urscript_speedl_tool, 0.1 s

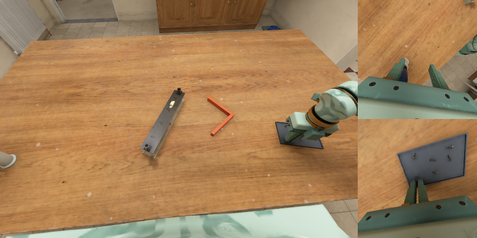R 401 489 233, 0 100 0, 99 0 -17, 6. L -518 293 172, 21 98 2, 61 -12 -79, 62. Base. Camera 515, 0 84 54, 100 0 0

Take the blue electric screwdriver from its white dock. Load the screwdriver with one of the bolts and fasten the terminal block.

speedl(in_tool([0.000, 0.000, 0.000, 0.00, 0.00, 0.00]), a=5) # right
rq_move(236) # right
speedl(in_tool([-0.158, -0.072, 0.000, 0.29, -0.47, 0.12]), a=5) # left
rq_move(111) # left
set_base([0.000, 0.000, 0.00])
